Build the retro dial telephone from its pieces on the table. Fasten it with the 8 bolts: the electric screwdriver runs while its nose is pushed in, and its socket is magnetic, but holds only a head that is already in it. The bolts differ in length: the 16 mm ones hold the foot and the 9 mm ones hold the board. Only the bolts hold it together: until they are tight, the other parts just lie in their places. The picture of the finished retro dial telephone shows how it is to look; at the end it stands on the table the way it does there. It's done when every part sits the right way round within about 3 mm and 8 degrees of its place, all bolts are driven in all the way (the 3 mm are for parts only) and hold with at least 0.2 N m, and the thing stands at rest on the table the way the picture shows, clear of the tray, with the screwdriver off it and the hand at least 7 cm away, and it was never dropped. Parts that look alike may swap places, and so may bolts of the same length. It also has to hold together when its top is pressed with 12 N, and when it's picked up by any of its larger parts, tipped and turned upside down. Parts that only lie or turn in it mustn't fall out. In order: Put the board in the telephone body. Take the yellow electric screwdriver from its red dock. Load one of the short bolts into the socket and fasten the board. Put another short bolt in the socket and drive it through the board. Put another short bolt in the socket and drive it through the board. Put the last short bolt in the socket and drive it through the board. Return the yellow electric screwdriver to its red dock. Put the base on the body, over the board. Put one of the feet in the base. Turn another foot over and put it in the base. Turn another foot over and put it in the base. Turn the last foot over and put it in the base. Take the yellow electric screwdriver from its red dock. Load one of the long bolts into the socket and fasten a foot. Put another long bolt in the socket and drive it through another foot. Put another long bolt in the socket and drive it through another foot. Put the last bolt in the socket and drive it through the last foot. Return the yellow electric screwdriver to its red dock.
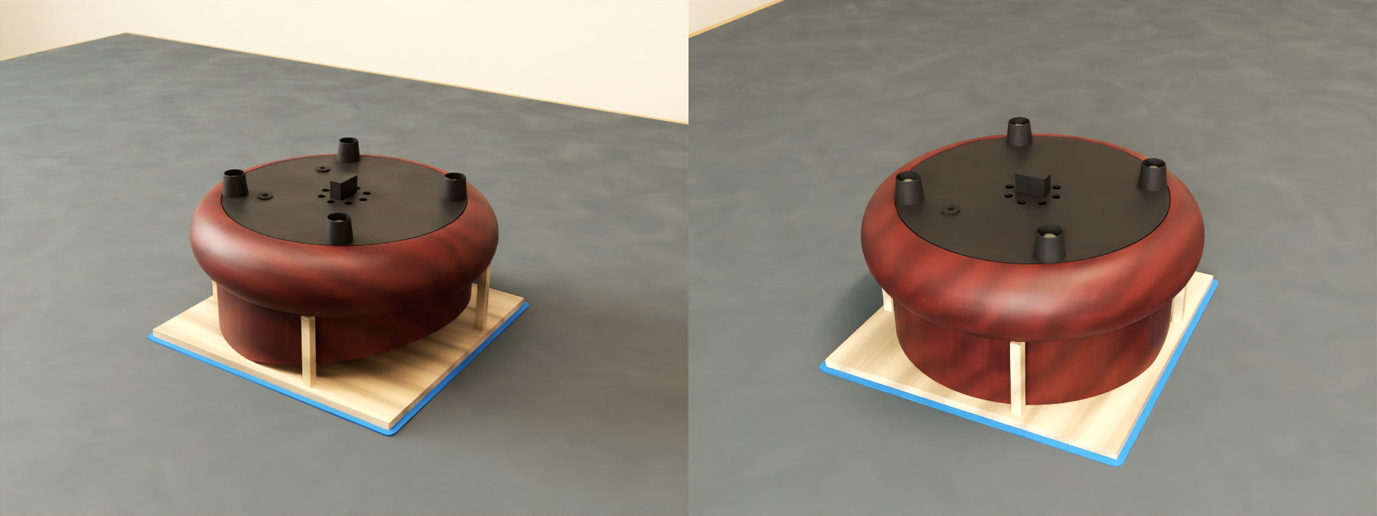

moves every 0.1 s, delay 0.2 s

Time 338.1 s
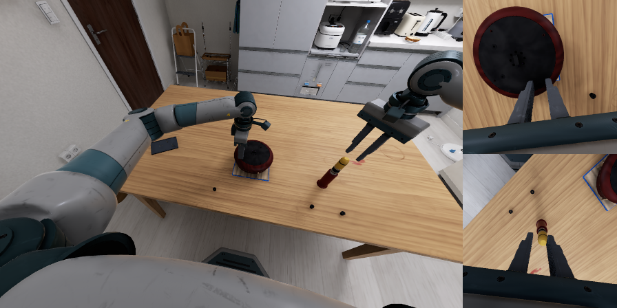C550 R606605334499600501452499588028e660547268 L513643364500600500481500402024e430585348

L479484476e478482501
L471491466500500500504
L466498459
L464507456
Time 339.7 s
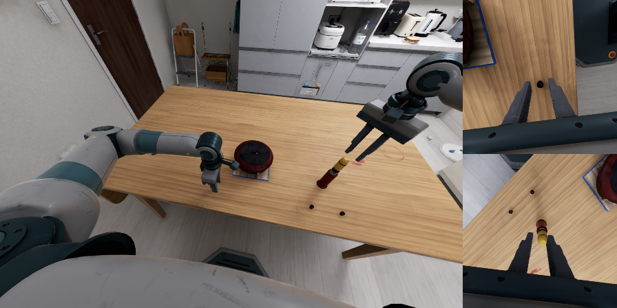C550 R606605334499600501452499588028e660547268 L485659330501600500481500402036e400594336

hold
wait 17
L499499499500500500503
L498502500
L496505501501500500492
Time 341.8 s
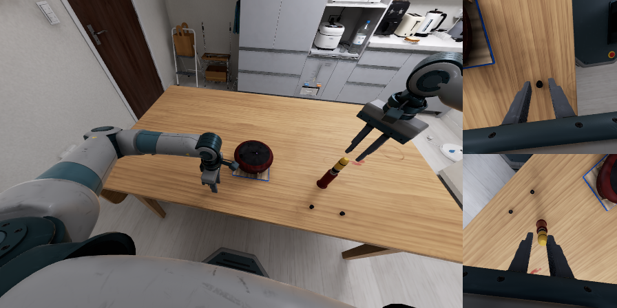C550 R606605334499600501452499588028e660547268 L485659330500600500481500402039e400594335

L494512502
L492516503
L493518503500500500500
L495517501
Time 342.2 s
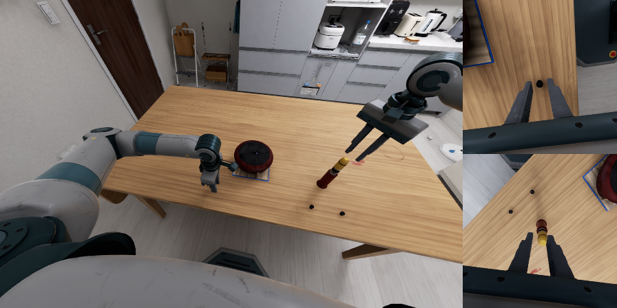C550 R606605334499600501452499588028e660547268 L484662331500600500481500402031e399595334

L498514500
L499509500
hold
L499502499
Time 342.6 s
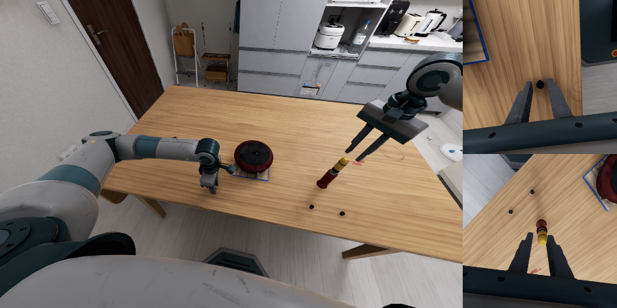C550 R606605334499600501452499588028e660547268 L483667332500600500481500402031e398597333

hold
L499500499500500500477
hold
hold
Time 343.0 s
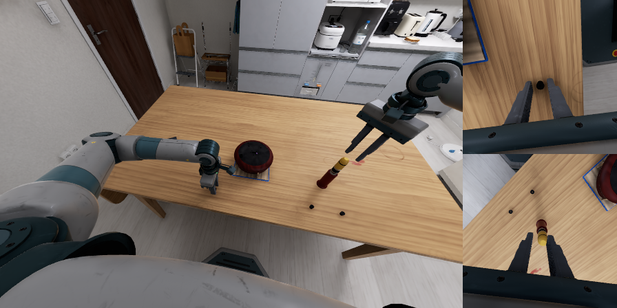C550 R606605334499600501452499588028e660547268 L482667331500600500481500402016e397598332

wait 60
R497499500 L500498499
R491500501500501503500 L500495499
R480502502501503507500 L500489499500500499500
R464505505502506514500 L500481501499500496500e491487502
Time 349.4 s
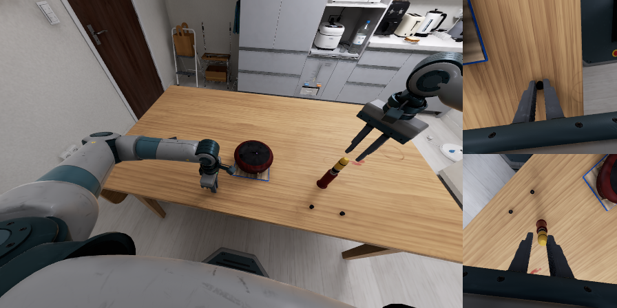C550 R606605334499600501452499588028e660548269 L482667332500600500481500402015e398597333

R449506507503509519503 L501474504498500491500
R437507509503511524500 L502469508496500482500
R431507510503511526496 L503467511494500474500
R428507510502511527500 L503465514493500468500
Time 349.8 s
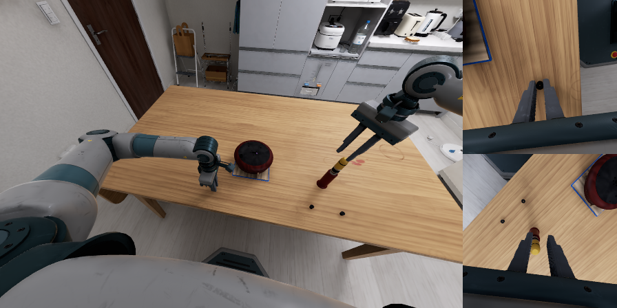C550 R595607336485599503459491591031e659551270 L483661332505600499481500402015e393593332

R428506510502511528500 L504463516493500464500
R428505510501511529500e495526506 L504461517493500462500
R429505510500511529500 L504459518493500461500
R429504510499511529500 L504458519493499460500
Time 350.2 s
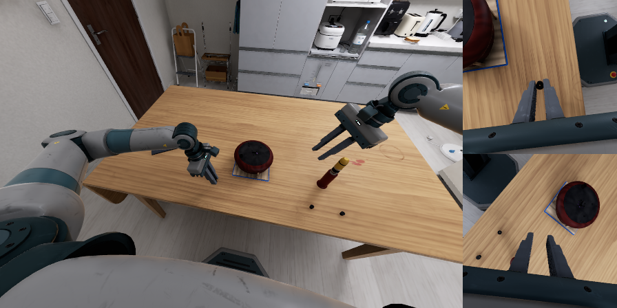C550 R573610339458591508474480594027e658559272 L484651336537592491480499402015e375588320

R430505511499510529503 L503458520493499460500
R431504511498509530500e488539512 L503458521493498461500
R432504512498509530500 L502457521493498461500
R432503512497508530496 L501456520492499461500
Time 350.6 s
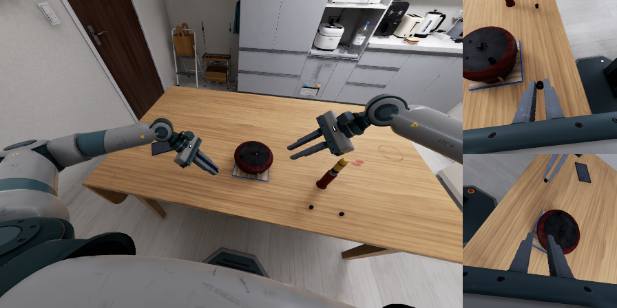C550 R551613342434574513492476597030e655570275 L486639342572568484479499402015e363587308

R432503511496508530500 L500455520492499461500
R432502510496507530500 L499456519492499462500
R433503510495506530500 L498460517493499465500
R434502510495505530500 L497468513495499471500
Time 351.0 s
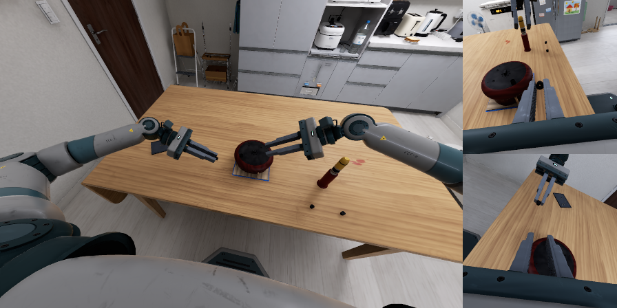C550 R529612346415551516507480598026e649583280 L486624348593533481480499402015e363594302

R436502510495504529500 L498477509496500479500
R438502509495503529500 L499486504498500488500
R444501509495503527500 L500493501499500494500
R455501507495502522500
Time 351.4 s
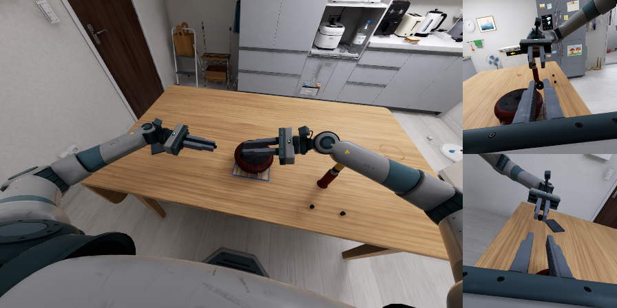C550 R509613349404523518516490598026e636604283 L485614353598503481481500402015e366603299

R468500505497502515500
R482499502
R492499500500501504500 L501499499
hold
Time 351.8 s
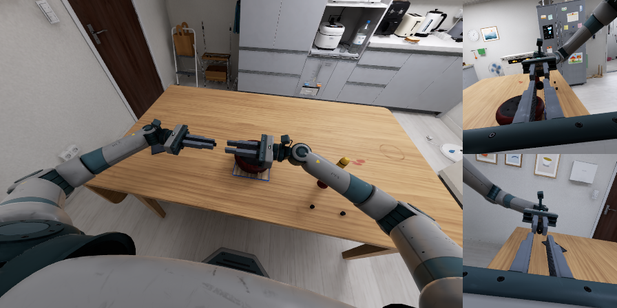C550 R495614352402502519519499598026e623620281 L485613353598499481481500402015e367604299

hold
hold
hold
hold
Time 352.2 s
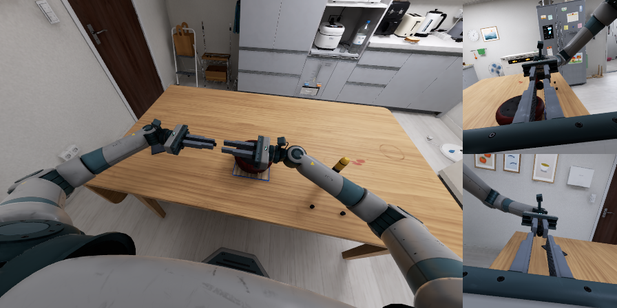C550 R493614352402500520520500598026e622622281 L485613353598500481481500402015e367604299

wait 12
R500499499
R497498500
R492498501
R485497502
R481497503
R480497503
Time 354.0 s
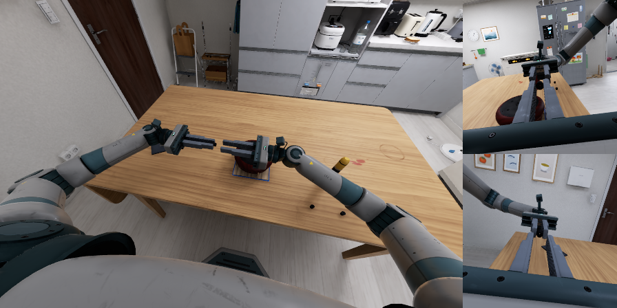C550 R491614352402500520520500598026e620622282 L485613353598500481481500402015e367604299

R483498503e489497513
R488499501
R493499500
hold
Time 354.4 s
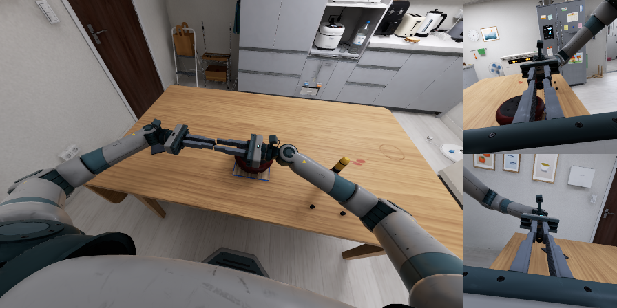C550 R485613354402500520520500598026e617621286 L485614353598500481481500402015e367604299

hold
hold
R500499499500500500481
hold
hold
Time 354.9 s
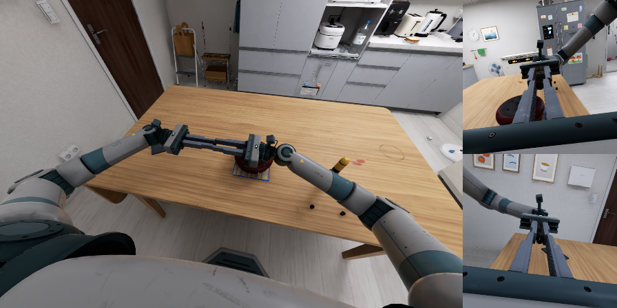C550 R485613354402500520520500598026e617621287 L485614353598500481481500402015e367604299

hold
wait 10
L502499498500500500514
L502499498500500500511
hold
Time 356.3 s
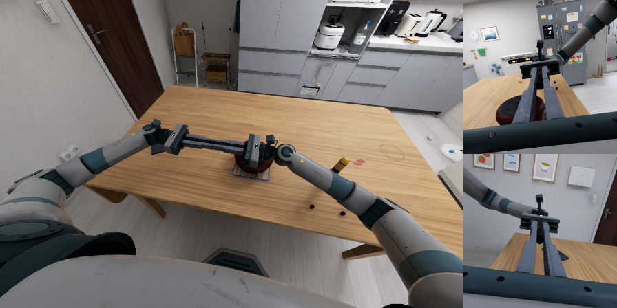C550 R485613354402500520520500598014e617621287 L485614354598500481481500402015e367604299

hold
L501499499
L498499500
L494499500
L486498502
L477498504
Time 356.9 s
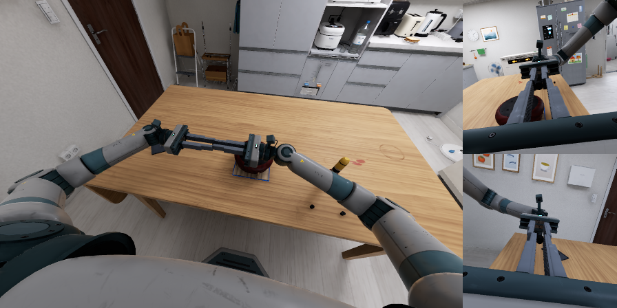C550 R485613354402500520520500598014e617621287 L484614353598499481481500402026e367604299

L475498504e492490497
L477498504
L484499502
hold
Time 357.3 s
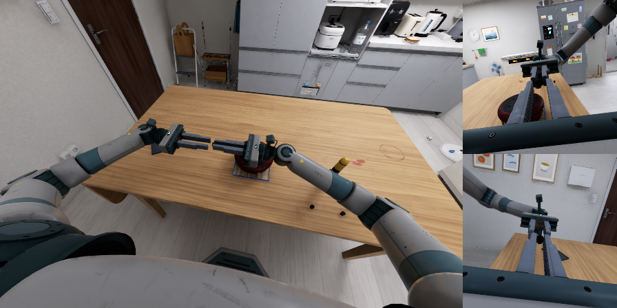C550 R484613354402500520520500598014e617621287 L478614355598500481481500402026e364601297

hold
hold
hold
hold
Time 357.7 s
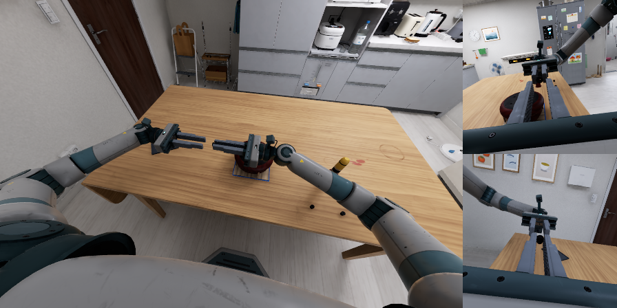C550 R485614354402500520520500598014e617621287 L475614355598499481481500402026e363601297

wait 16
R502500500500500499500
R507502502499500495500
R515506506498500488500
R526512510496500478500e530441527
R537518515494500470500
R547522518492500464500
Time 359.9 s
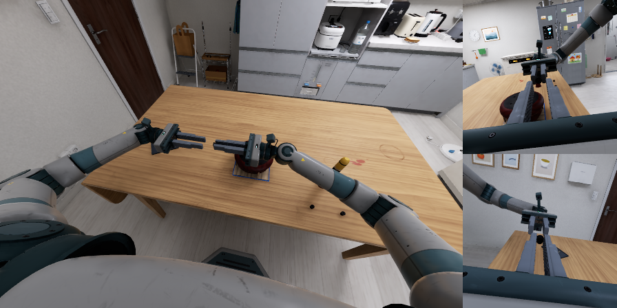C550 R487615355402507520520500598014e622612291 L475614355598499481481500402026e363601297

R553523520492500461500
R556522521492500459500
R557522521492500458500
R559521521491501458500
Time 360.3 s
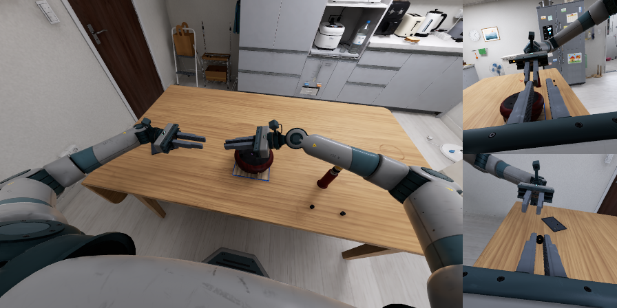C550 R500622360411543517519500598014e630585301 L474614355598499481481500402026e363600297

R559520520491501458500
R560518520492501458500
R560517519492500459500e466447530
R560516519492500459500
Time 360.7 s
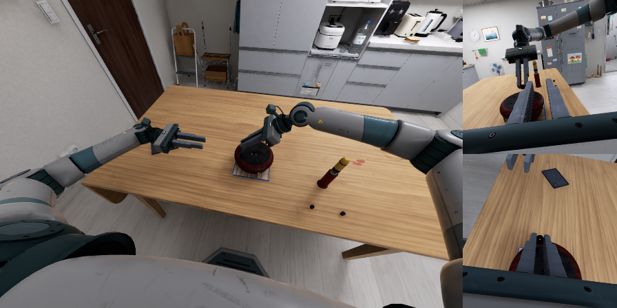C550 R518629367439578512519500598014e626564310 L474614355598499481481500402026e363600297

R558516518492500460500
R551516515493500464500
R541516512495500471500
R527514507496500481500
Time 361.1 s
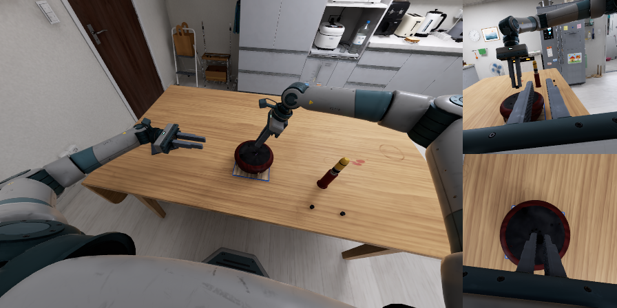C550 R536635374478597504520500598014e614551318 L475614355598499481481500402026e363601297

R515512503
R507508500499499495500
hold
R500501498
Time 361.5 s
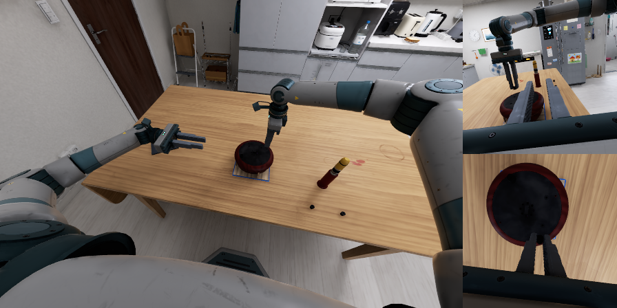C550 R545639377499600500520500598014e608550322 L475614355598499481481500402026e363601297

R500500498500500500500
hold
R500499499
hold
